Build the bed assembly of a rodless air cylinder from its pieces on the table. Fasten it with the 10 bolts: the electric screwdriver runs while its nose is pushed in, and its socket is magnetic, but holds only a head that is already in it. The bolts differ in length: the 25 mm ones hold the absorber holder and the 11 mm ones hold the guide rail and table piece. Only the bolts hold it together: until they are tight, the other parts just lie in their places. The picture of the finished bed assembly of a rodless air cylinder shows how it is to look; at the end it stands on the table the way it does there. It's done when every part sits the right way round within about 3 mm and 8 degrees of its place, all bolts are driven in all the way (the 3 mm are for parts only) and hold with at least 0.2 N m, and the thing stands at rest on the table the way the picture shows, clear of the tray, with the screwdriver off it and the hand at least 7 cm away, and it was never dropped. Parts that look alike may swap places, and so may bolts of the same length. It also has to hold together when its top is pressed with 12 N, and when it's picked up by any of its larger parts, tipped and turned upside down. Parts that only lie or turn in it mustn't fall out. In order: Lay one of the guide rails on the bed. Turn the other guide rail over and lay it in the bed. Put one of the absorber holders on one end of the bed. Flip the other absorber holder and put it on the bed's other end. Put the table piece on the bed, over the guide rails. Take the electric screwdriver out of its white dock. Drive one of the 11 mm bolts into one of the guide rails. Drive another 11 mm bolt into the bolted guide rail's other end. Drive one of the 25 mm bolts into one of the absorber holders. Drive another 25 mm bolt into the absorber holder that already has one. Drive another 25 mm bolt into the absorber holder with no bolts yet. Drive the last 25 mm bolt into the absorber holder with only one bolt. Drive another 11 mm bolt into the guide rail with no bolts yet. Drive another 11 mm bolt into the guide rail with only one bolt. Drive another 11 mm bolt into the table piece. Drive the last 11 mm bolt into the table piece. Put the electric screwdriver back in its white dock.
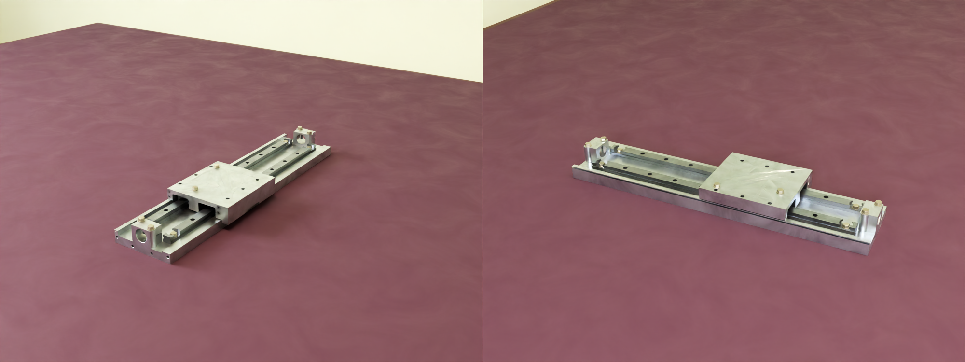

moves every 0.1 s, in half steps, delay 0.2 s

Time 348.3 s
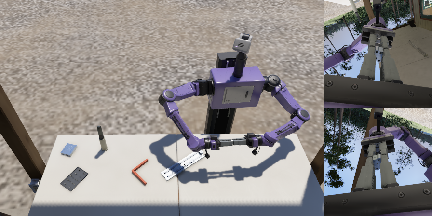C544 R596815499600500507494549587016e501783563 L595815500400499491508450414016e717821555

hold
hold
R497500500 L504500501
R482500499501500501500 L520500503
R459504496506500506500 L542500506501500499500
R431516490516502518500 L574504508504500493500
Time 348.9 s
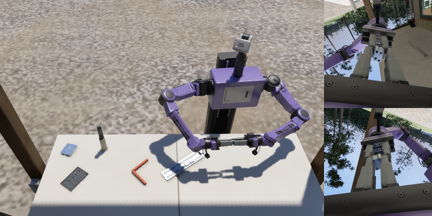C544 R595815499600500507494549587016e501783563 L596815500400499491508450414030e718821556

R409528486530502532500 L598510515511500486500
R400538482540506545500 L616518525524498470500
R395544478545508554500 L627528537535496456500
R394548476548514559500e509454508 L634532544544492445500
R392550475547516561500 L640536546547490439500
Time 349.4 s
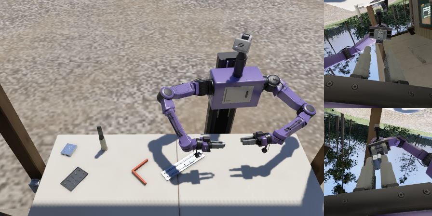C544 R578821496598519506489529595016e498781568 L614817503401513490503458409030e732812564

R390550475547522561500 L643538546547486436500e562408576
R390552475544526561500 L646538546545482438500
R388550473544530561500 L647536548544478436500
R388550473541532561500 L649536546541474436500
R388548473538536561500 L650534548539472435500
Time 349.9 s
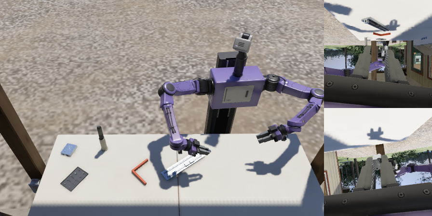C544 R556831491584555504498494600016e502771567 L643825513416554492502488401030e745794579

R387548472535540561500 L651534546537470435500e523478562
R385548473531542559500 L651532546534466435500
R384546472528544559500 L653532548530464433500
R383544473524546561500 L653528548527462433500
R384542475521550561500 L653528548524460433500
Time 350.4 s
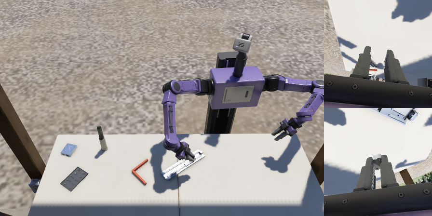C544 R533841486557582503531476592016e510764562 L673832522449586494523507403030e751789593

R384542475516552561500 L650526548520460435500
R384540475511552559500 L643524544515460436500
R385544473507552558500 L619518537511468446500
R388552473503550554500 L589512527507476459500
R405562476501538541500 L554508517504486476500
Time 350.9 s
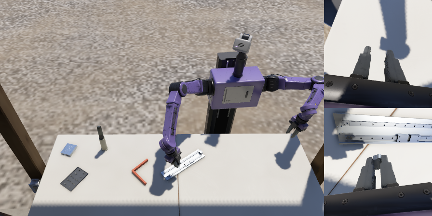C544 R510849482520598500568486572016e519761555 L702837531490599498551504414030e753790602

R428572482500526528500
R452572489
R470564493
R484542496
R494522497499500501500
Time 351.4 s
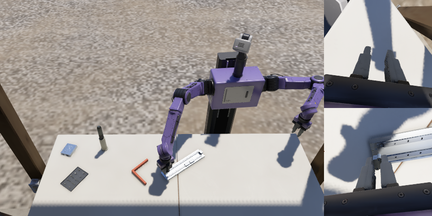C544 R496862478501600499582499557016e523769548 L708839533500600499556500417030e753791604

hold
hold
hold
hold
hold
hold
